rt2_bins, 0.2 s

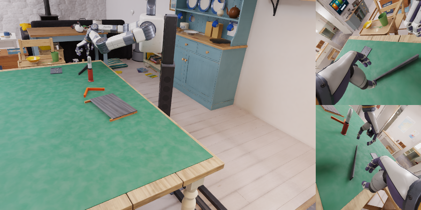R 626 -329 150, 2 17 -99, 41 90 16, 36, tips 15 21 124, 23 72 125, 6 72 125, -10 40 66, -21 39 59. L 636 -116 154, 0 0 -100, -99 12 0, 53, tips 15 -8 124, 24 -75 125, 6 -76 125, -10 -40 66, -21 -39 59. Base. Camera 51 1897 733, -5 -88 -46, -100 2 6

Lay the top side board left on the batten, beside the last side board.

0 128 128 128 128 128 128 159 128 128 128 128 128 128 128 128 128 128 128 128 128 128 128 128 127 94 128 128 128 148 128 123 128 128 130 128 128 130 128 128 128 128 128 128 128 128 128 128
